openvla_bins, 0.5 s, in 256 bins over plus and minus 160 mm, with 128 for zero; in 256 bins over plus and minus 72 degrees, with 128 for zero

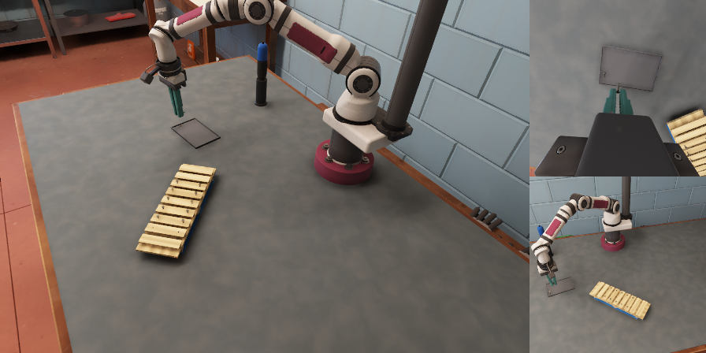R -269 -202 1129, 0 71 70, 71 49 -50, 6. Camera 685, 4 -75 -66

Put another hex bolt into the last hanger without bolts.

134 143 78 147 83 55 0
